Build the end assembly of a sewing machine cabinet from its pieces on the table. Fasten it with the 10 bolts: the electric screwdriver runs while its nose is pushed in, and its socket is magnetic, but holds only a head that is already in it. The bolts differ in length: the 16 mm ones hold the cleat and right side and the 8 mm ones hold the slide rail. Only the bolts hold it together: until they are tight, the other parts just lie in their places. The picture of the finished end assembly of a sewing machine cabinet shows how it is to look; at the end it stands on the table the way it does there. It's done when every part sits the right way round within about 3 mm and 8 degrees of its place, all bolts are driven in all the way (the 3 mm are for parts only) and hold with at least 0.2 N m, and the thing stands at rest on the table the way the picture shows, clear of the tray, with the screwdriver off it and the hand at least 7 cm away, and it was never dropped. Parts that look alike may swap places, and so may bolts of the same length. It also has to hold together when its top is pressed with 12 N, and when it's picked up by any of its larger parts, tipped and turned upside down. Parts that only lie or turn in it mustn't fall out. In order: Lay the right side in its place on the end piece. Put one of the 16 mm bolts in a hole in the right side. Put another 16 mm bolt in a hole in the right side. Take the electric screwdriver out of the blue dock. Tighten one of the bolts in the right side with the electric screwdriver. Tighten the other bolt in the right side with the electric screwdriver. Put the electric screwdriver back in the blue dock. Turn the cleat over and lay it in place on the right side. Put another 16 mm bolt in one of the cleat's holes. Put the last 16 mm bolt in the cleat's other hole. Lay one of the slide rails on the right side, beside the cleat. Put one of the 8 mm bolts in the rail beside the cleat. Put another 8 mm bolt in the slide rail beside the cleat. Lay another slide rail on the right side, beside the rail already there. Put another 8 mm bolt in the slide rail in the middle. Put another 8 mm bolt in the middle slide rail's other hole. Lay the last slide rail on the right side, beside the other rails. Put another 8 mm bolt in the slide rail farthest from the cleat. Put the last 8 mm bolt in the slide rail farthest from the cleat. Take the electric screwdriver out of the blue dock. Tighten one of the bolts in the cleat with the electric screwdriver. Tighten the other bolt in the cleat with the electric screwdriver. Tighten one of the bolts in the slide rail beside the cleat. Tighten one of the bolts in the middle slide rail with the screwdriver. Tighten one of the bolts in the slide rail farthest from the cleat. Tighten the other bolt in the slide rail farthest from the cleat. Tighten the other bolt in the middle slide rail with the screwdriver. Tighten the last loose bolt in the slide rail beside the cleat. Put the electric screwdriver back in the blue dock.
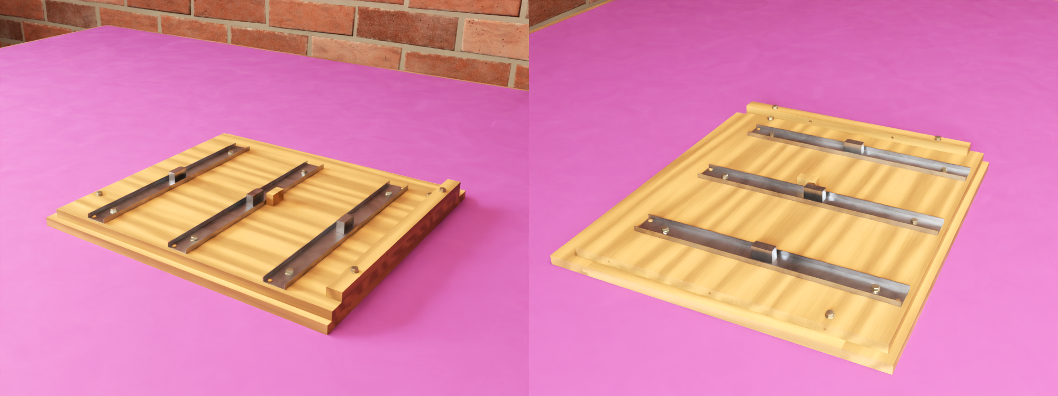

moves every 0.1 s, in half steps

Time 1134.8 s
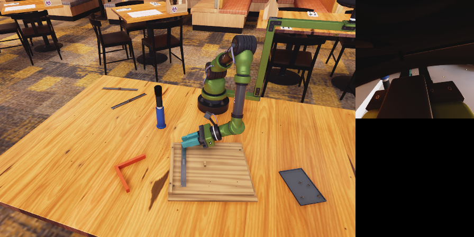C538 R496671429407537502498499400022e553578456

R461470496498502496500
R435476493497504494500
R414484490495504493500
R401492492493504492500
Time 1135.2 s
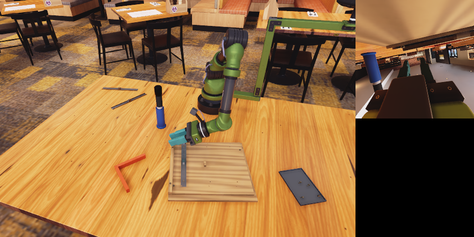C538 R481667428409541503495497400030e546574458

R395496495492504491500
R393498501492506491500
R394498508490506490500e435494509
R395498518491506488500
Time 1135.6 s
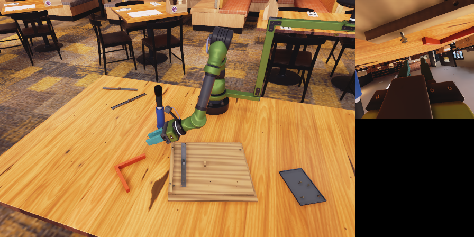C538 R458667429412548504490491401030e533573459

R397498524491508488500
R400498530491508488500
R402500538490510485500
R405500545490510485500
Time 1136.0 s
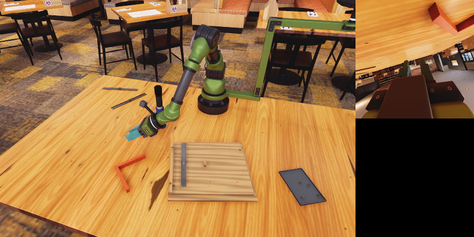C538 R436667436418557507482486403030e520572463

R409500554491512483500
R417502565491512483500
R425504575491514483500
R435504580492516482500
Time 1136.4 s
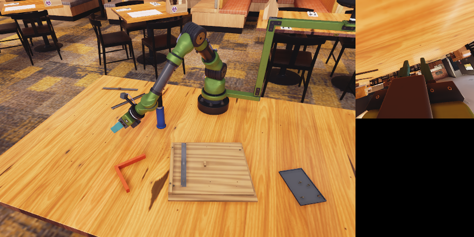C538 R419667451427567511470483406030e509572470

R443504587495516481500
R452506595495516481500
R463508601495518481500
R473510602495520481500
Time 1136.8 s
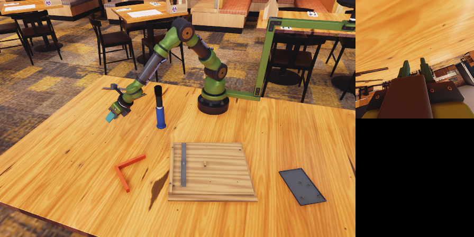C538 R410669471439577516456484412030e498571482

R483510606496520479500
R493510609498520480500
R499508610497520482500
R509510609497518482500e486496552
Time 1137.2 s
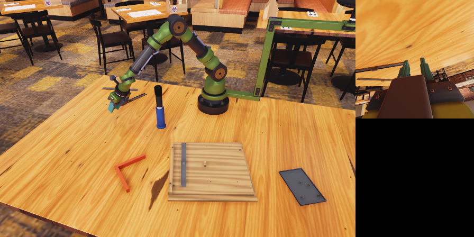C538 R408671494453586522442489420030e492570495

R515512610499518481500e492498537
R523512608498518483500e497498526
R528510608500518484500e499496522
R532508601499516486500e500496521
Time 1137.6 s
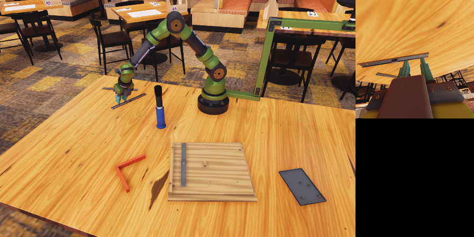C538 R413673517467591526431496428030e491569502

R534508589500514488500e500498516
R529506570501510491500e500498512
R520504549500506493500e498500503
R511502529500504496500
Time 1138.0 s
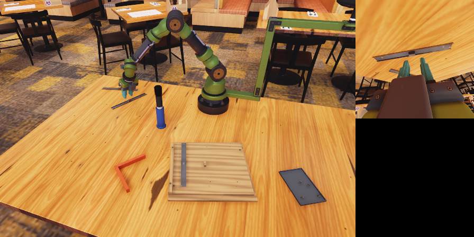C538 R419674531475593528426500433030e491568505

hold
hold
hold
hold
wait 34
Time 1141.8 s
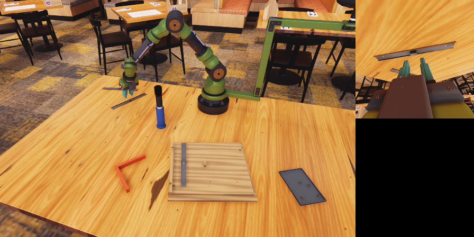C538 R419674531475593528426500433030e490569505

R500504500
R500510500
R500518500e490510490
R500526500
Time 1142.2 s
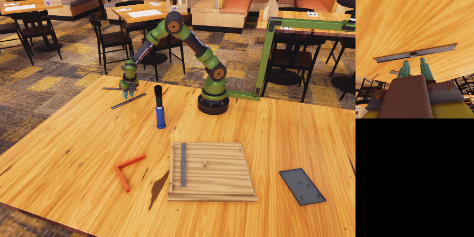C538 R419677531475593528426500433030e489570504

R500526500e485516482
R499520502
R500512500
hold
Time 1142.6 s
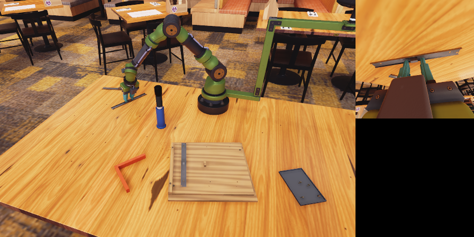C538 R419681531475593528426500433030e487572502

hold
R500500500500500500470
hold
hold
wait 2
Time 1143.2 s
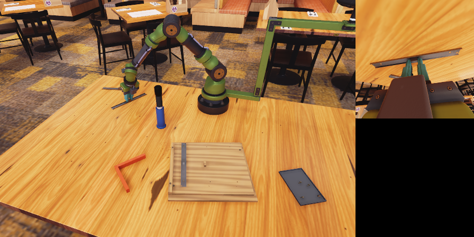C538 R419681531475593528426500433017e487572502

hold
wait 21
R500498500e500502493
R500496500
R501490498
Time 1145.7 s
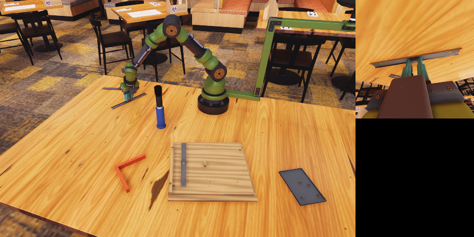C538 R419680531475593528426500433017e487572501

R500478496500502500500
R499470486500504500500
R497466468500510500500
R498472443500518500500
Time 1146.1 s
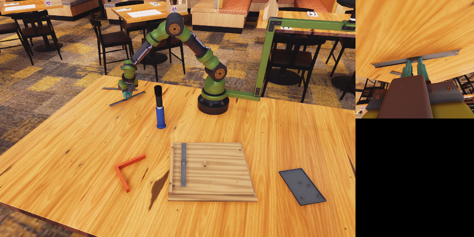C538 R419674526477593529422500437017e490570499

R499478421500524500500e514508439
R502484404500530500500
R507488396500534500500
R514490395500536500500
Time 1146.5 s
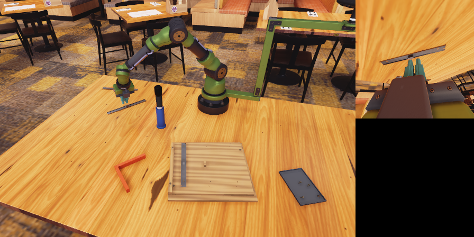C538 R420671506484593534410500456001e493572485

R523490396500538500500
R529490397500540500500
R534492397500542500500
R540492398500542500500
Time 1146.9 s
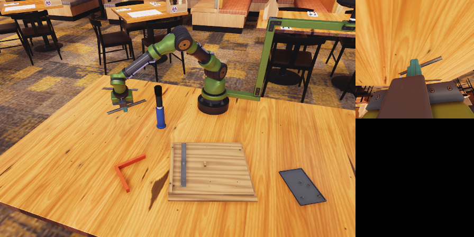C538 R426669484494593537401500485000e497577474

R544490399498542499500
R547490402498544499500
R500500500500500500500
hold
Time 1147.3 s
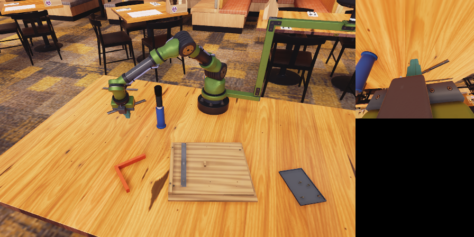C538 R430668476499593538400499498000e499580468

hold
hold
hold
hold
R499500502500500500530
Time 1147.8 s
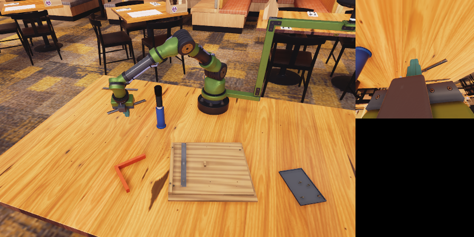C538 R430668476499593537400500497000e499579469

hold
R500500500
hold
hold
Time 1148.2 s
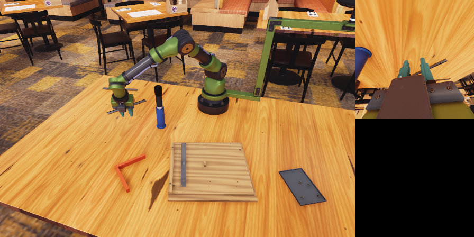C538 R430668476499593537400500497030e499579469

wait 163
R500500500500500500494
R499500506497504501500
R497500512497508501500
R493500524495516501500
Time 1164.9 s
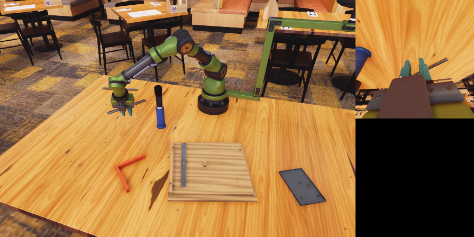C538 R430668477500593536400499501024e498578470

R488500532489526503500
R486500540486530504500
R486498540486530504500
R487498534489526503500
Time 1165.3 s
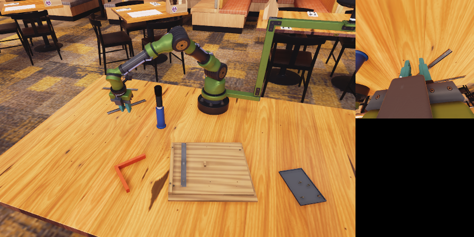C538 R427668486504596527403498522024e495577475

R491498525494518503500
R495500513497510501500
hold
hold
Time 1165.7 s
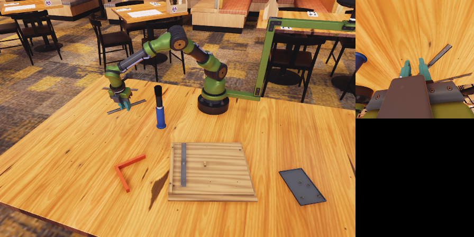C538 R426668488505597524404498529024e493577477

hold
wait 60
R499500502499502502500
R496502511496508502500
R493502524494518503500
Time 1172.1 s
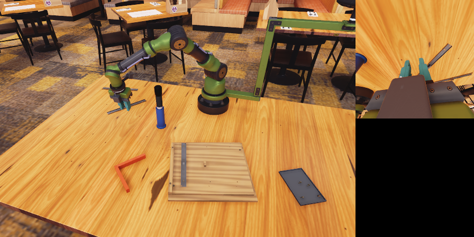C538 R426668489505597523405497531024e493577478

R486506540488532505500
R481510554484542507500
R478514566483552509500
R479518569483554509500
